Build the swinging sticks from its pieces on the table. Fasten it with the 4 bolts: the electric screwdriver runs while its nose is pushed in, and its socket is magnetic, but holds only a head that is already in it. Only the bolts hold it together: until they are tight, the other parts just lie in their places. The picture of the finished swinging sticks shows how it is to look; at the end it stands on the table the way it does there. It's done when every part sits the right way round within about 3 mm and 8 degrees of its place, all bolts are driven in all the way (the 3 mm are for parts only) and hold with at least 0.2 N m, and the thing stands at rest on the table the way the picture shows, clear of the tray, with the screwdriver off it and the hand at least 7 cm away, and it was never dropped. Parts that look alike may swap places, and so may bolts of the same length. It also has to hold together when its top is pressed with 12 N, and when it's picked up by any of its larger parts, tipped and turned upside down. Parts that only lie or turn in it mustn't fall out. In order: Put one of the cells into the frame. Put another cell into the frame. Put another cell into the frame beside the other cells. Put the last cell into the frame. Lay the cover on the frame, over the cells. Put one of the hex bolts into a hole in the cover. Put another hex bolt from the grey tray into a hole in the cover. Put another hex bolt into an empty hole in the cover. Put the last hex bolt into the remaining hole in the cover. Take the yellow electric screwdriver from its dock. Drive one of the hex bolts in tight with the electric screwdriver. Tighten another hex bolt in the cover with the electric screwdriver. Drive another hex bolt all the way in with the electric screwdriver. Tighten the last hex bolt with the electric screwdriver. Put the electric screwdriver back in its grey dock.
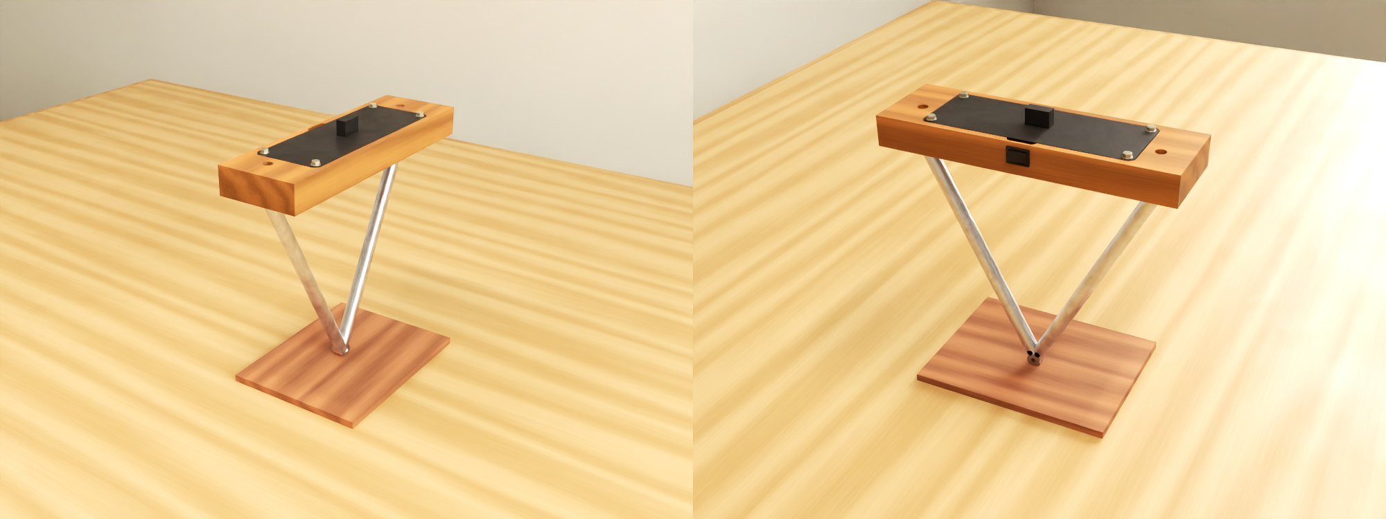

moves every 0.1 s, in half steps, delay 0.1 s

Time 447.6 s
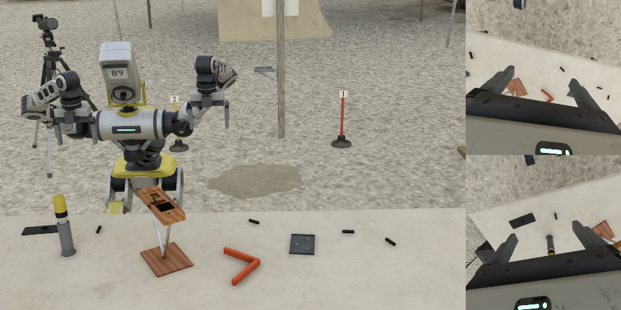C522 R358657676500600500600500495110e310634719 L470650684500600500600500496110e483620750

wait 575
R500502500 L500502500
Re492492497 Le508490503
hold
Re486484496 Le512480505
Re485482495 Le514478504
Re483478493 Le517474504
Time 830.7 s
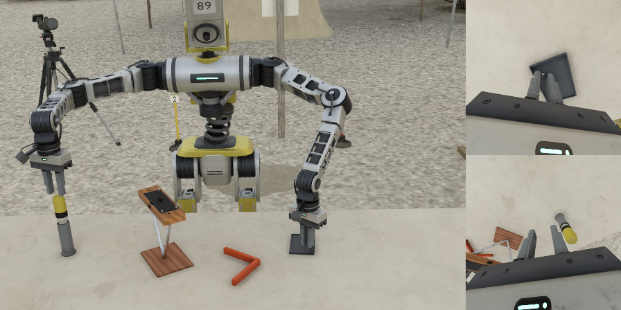C522 R363665598500600500408500538030e362612670 L546726612500600500427500569014e574625660

L499510498500500500497
L500510500
L500510500500500500496
L500510500
L500510500
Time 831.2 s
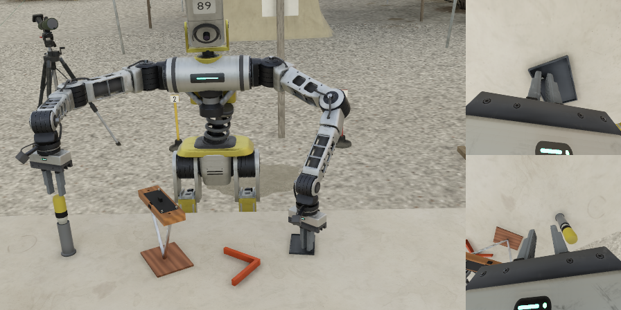C522 R363665598500600500408500538030e362612670 L545728612500600500427500568011e572626659

L500510500
L499510498
L500500500
hold
hold
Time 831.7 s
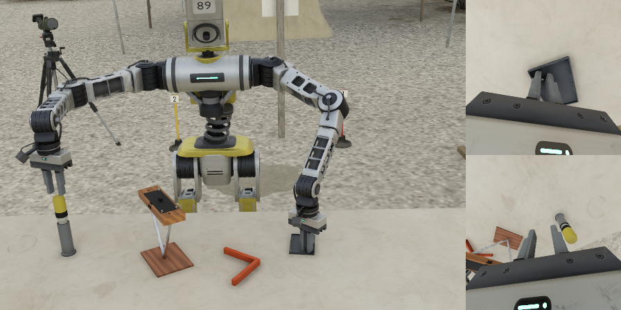C522 R362665598500600500408500538030e362612670 L545730612500600500427500568011e572627659

hold
hold
hold
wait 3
L500500500500500500497
hold
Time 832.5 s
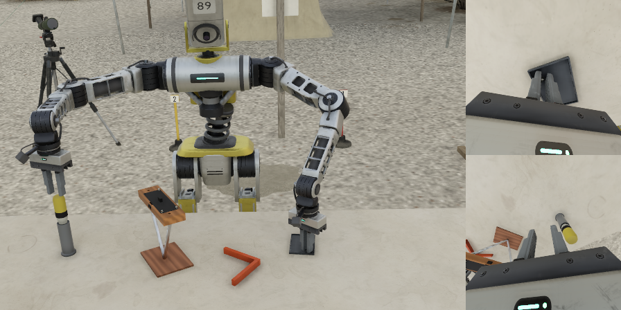C522 R363665598500600500408500538030e362612670 L545730612500600500427500568008e572627659

L500500500500500500497
hold
hold
L498496504
L498496507
L498500507
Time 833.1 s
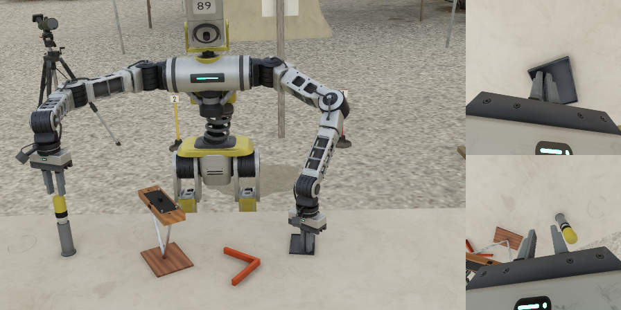C522 R363665598500600500408500538030e362612670 L545729612500600500427500568006e572627659

L498504507500500500504
hold
hold
hold
L500498500
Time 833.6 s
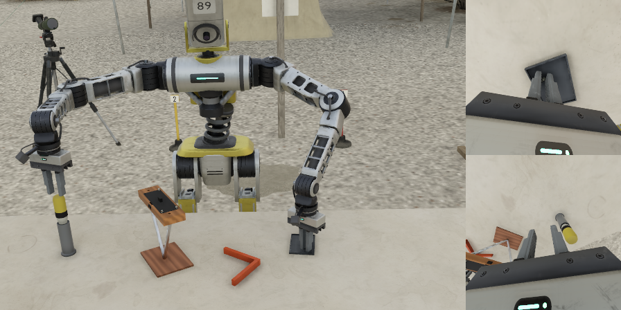C522 R363665598500600500408500538030e362612670 L545730613500600500427500568010e573627660

L500492500
L501484502500500500504
L505478506
L507474508
L509480508
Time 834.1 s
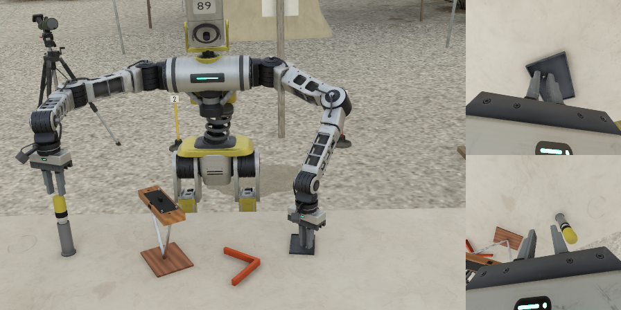C522 R363665598500600500408500538030e362612670 L545727614500600500427500568014e574625660

L508486506
hold
L500498500500500500505
hold
L500500500500500500497
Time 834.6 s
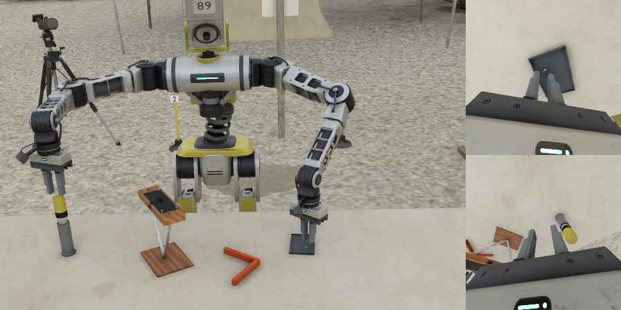C522 R363665598500600500408500538030e362612670 L547723615500600500427500568019e577623662

hold
hold
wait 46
L497502500500504500500
L496504498500508500497
L493504495500512500500
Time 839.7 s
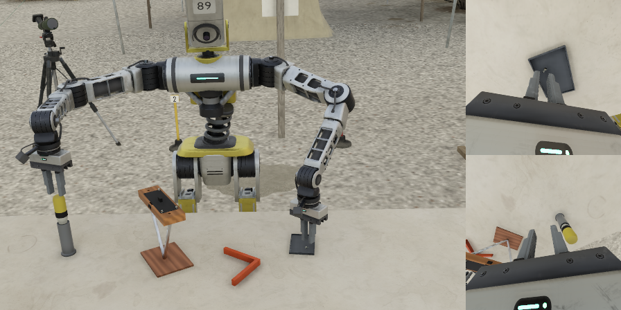C522 R363665598500600500408500538030e362612670 L546723615500600500427500569016e577623662

L492506494500516500500
L493508495500518500500
L492508497500518500500
L492506497500518500500
L493506495500518500503
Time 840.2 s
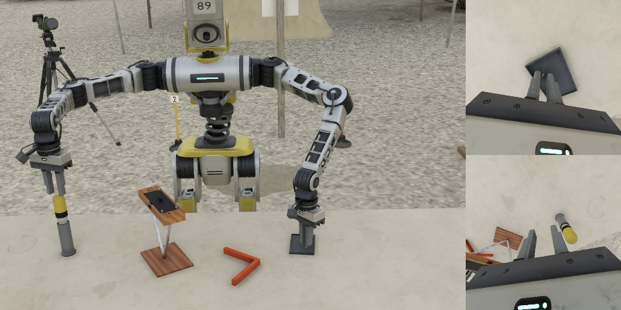C522 R363665598500600500408500538030e362612670 L545725614500600500438500578013e575624661

L496508495500514500500
L496510498500508500497
L497512500500504500500
L499512498
L499510498
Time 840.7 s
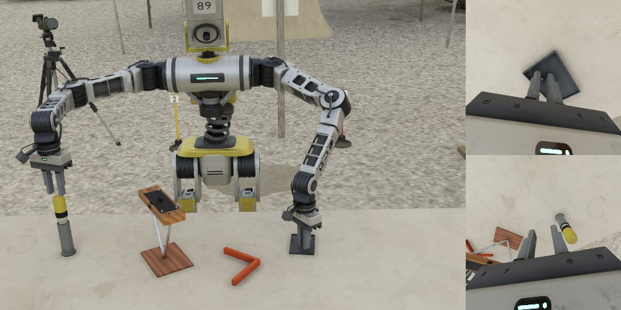C522 R363665598500600500408500538030e362612670 L543728613500600500447500585013e573626659

L500510500
L500510500
L500510500500500500503
L500500500
L500500500500500500497
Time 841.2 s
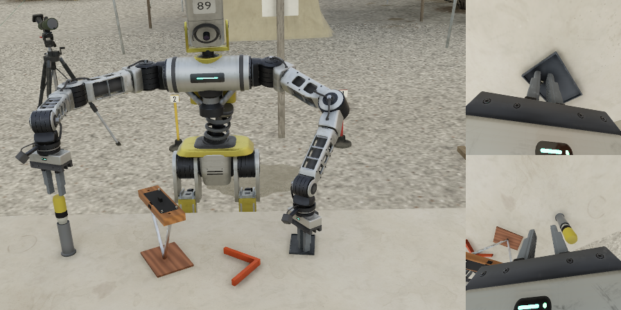C522 R363665598500600500408500538030e362612670 L543730613500600500447500585016e572627659

hold
L500500500500500500497
hold
hold
hold
hold
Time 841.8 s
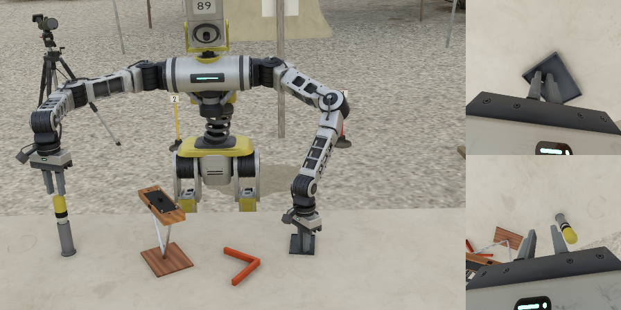C522 R363665598500600500408500538030e362612670 L543730613500600500447500585011e572627659

hold
L500500500500500500497
hold
hold
L500500500500500500497
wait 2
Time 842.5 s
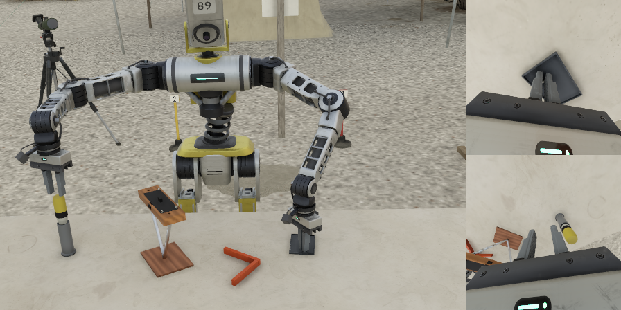C522 R363665598500600500408500538030e362612670 L543730613500600500447500585006e572627659

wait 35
L498492501
L498478501
L492456491497500503500
L481434479494500508500
L467426468490502516500
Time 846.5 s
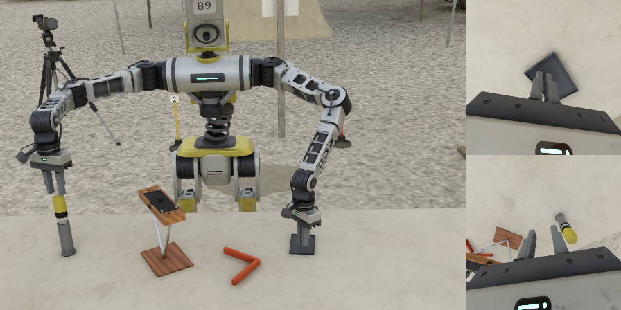C522 R363665598500600500408500538030e362612670 L541721611497600498447501585006e575623660

L452430460486502526500
L445440458482502531500
L447448461481502533500
L447452464481502533500
L443450465481502533500
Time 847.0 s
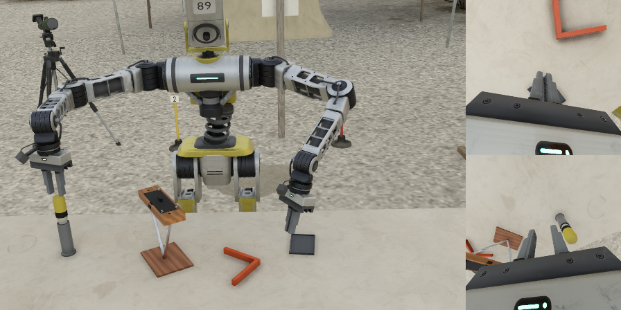C522 R363665598500600500408500538030e362612670 L529706602474595484448500586006e578620663

L436448466479502534500
L428448467481502536500
L421446468482504534500
L413444470481504533500e488510489
L405442477481504533500
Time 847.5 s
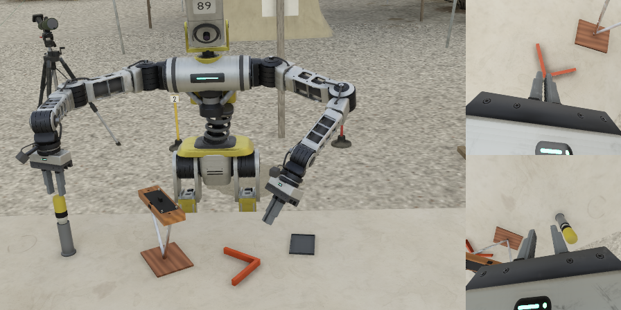C522 R363665598500600500408500538030e362612670 L508690592444576468451500587006e579622664

L402442485482504531500
L397444495485506529500
L397446500487506528500
L394450510488506526500
L393454517489506523500
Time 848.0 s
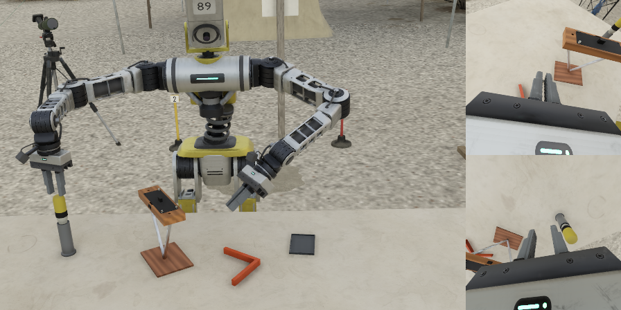C522 R363665598500600500408500538030e362612670 L484677590426556462454500589006e574626660

L395456526490506522500e463498474
L400460535490508522500
L405468544490510519500
L402476552492510518500
L401480560493510517500
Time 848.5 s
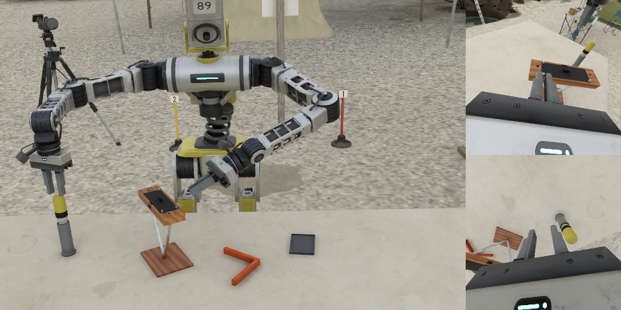C522 R363665598500600500408500538030e362612670 L454666600414536464462500592006e561623651

L405486565495512515500
L411496565495512512500
L413506568496512511500
L420516560498508510500
L430528548500506506500e431516489
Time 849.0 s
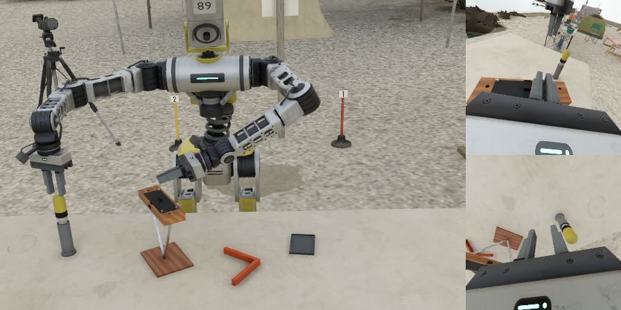C522 R363665598500600500407500538030e362612670 L431665615407525472471500596006e546616644

L449532529
L468528512
L484520503
L494508500
hold
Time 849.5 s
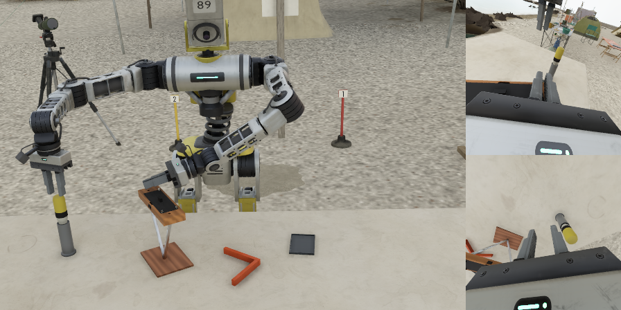C522 R363665598500600500407500538030e362611670 L421672621406523474473500596006e533620642

hold
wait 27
L497504497498500501500
L493508495
L495510497
L499508498
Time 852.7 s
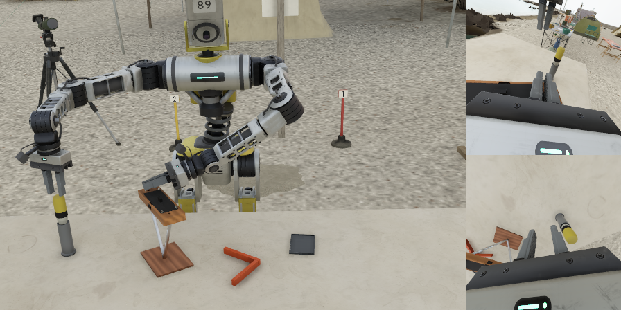C522 R363665598500600500408500538030e362611670 L421673620406523473473500596006e533622643

L500508500
L500508500
L500508500
hold
L502504499
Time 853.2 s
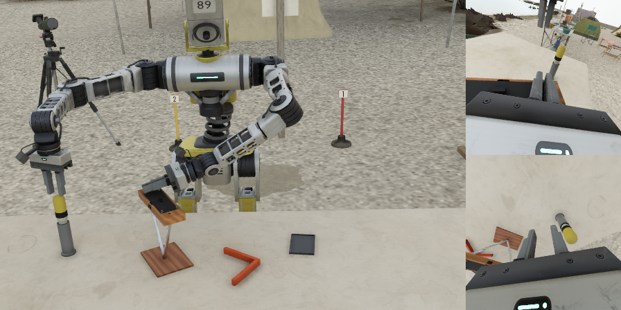C522 R363665598500600500408500538030e362611670 L420675620406523473473500596006e533624643

hold
L501504502
hold
L498504501
hold
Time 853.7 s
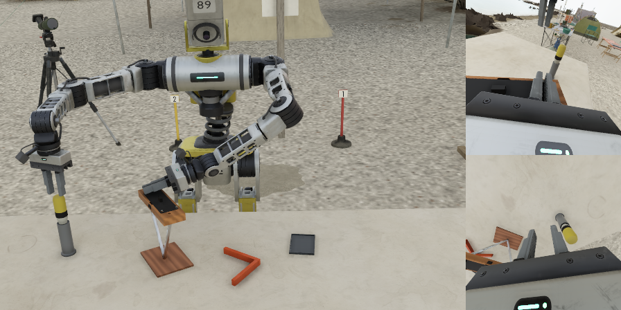C522 R363665598500600500408500538030e362611670 L421676620406522473473500596006e533625643

L498504501
hold
L500504500
hold
L500502500
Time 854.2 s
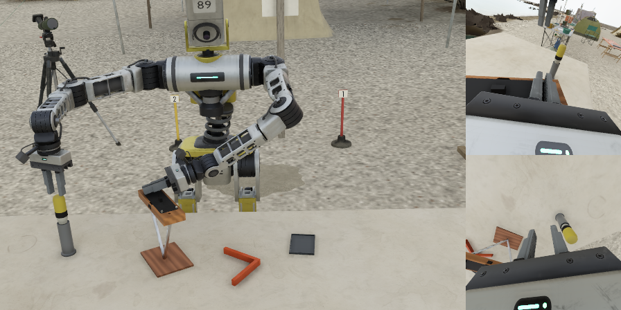C522 R363665598500600500408500538030e362611670 L420676620406522473473501596006e533625643

L500504500
hold
L500506500
hold
hold
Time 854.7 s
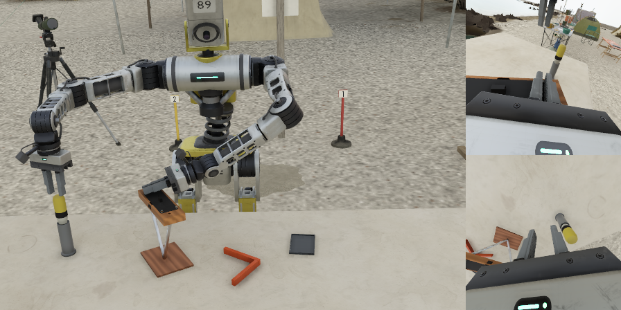C522 R363665598500600500408500538030e362611670 L420676620406522473473500596006e533626643

L500500500500500500500
hold
hold
hold
hold
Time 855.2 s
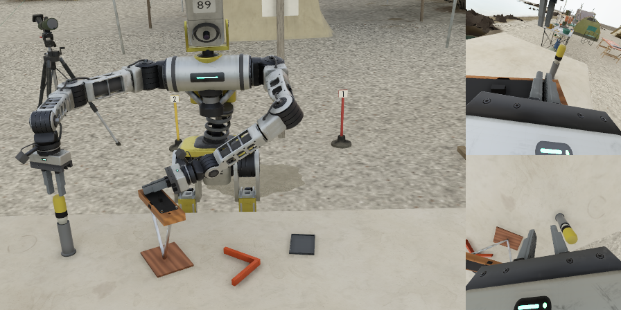C522 R363665598500600500408500538030e362611670 L420676620406522473473500596006e533626643

hold
hold
hold
hold
hold
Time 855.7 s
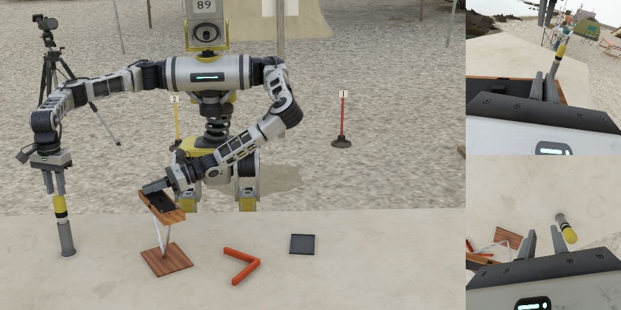C522 R363665598500600500408500538030e362611670 L420676620406522473473500596006e533626643

hold
hold
hold
hold
hold
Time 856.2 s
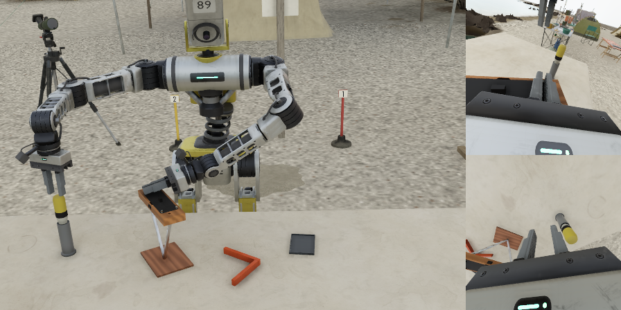C522 R363665598500600500408500538030e362611670 L420676620406522473473500596006e533626643

hold
hold
hold
hold
hold
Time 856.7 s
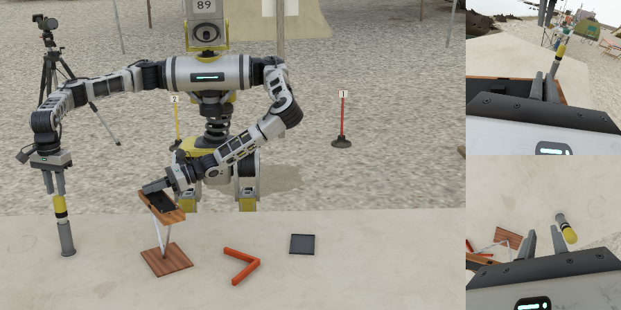C522 R363665598500600500408500538030e362611670 L420676620406522473473500596006e533626643

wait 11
L497500500
L493502501499500498500
L491504502
L494506505
L495504504
L500500500500500500500
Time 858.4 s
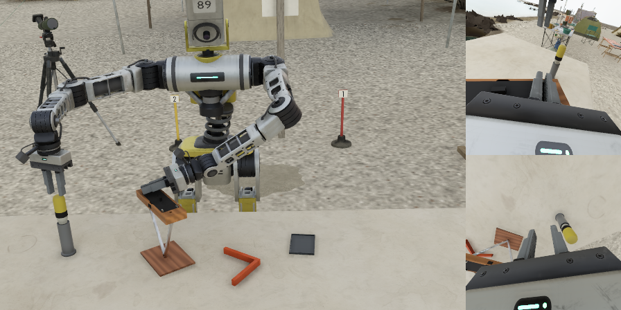C522 R363665598500600500407500538030e362611670 L419676620406522473472501596006e531625643

hold
hold
hold
hold
hold
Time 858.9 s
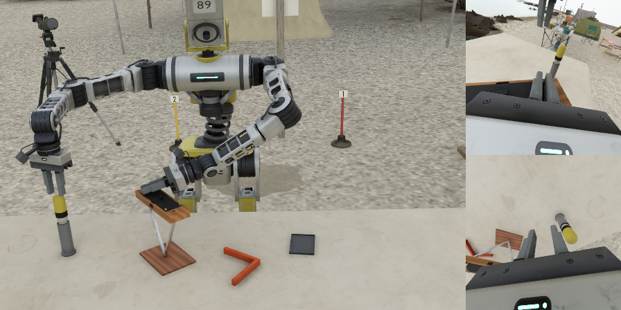C522 R363665598500600500408500538030e362611670 L419676620406522473473502596006e532625643

hold
hold
hold
hold
hold
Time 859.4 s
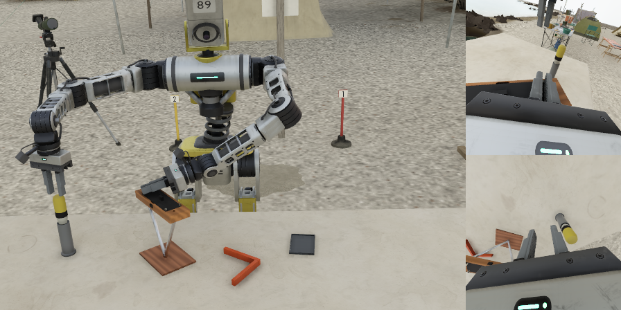C522 R363665598500600500408500538030e362611670 L419676620406522473473501596006e532625643

hold
hold
hold
hold
hold
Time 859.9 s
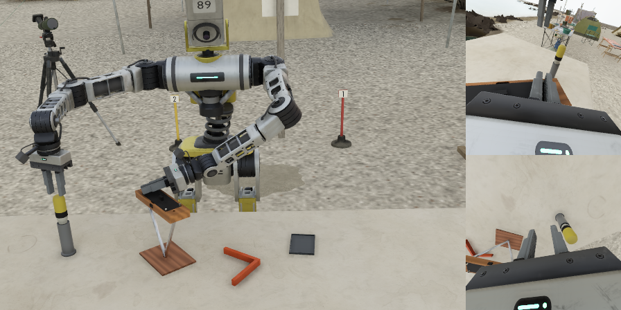C522 R363665598500600500408500538030e362611670 L419676620406522473473501596006e532625643

hold
hold
hold
hold
hold
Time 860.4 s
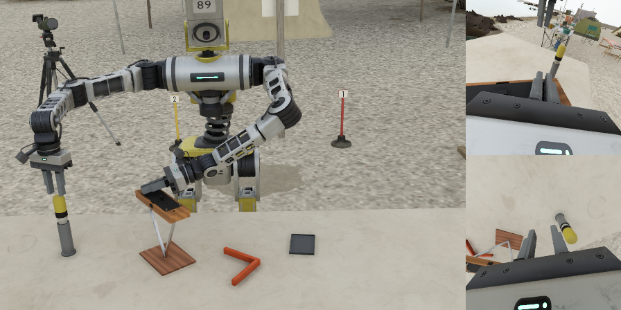C522 R363665598500600500408500538030e362611670 L419676620406522473473501596006e532625643

hold
hold
hold
hold
hold
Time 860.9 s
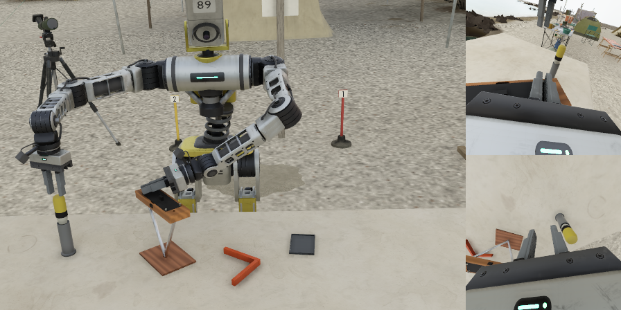C522 R363665598500600500408500538030e362611670 L419676620406522473473501596006e532625643

hold
hold
hold
hold
hold
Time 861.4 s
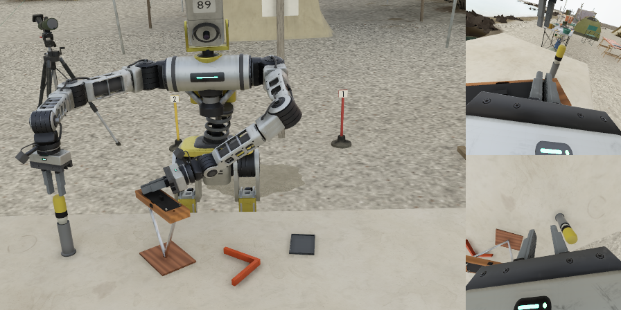C522 R363665598500600500408500538030e362611670 L419676620406522473473501596006e532625643

hold
hold
hold
hold
hold
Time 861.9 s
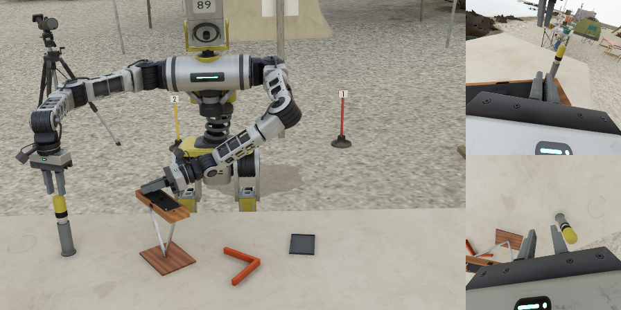C522 R363665598500600500408500538030e362611670 L419676620406522473473501596006e532625643

hold
hold
hold
hold
hold
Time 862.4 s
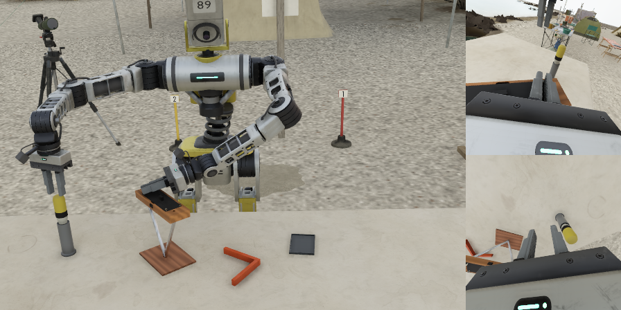C522 R363665598500600500408500538030e362611670 L419676620406522473473501596006e532625643

hold
hold
L499500498
L496502501499500498500
L497504503
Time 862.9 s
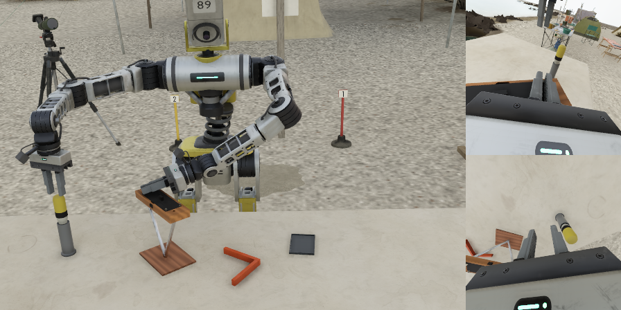C522 R363665598500600500408500538030e362611670 L419676620406522473473502596006e531625643

L497504505
L495504504
L493504504
L493504501
L494504500
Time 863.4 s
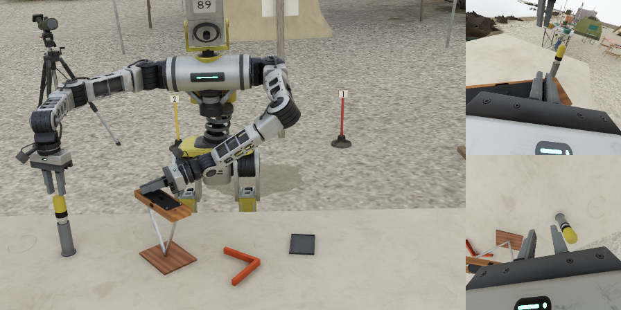C522 R363665598500600500408500538030e362611670 L418676620406522472472502596006e530625643

L497504497
L500504497502500499500
L502504499
L504504499
L504504502
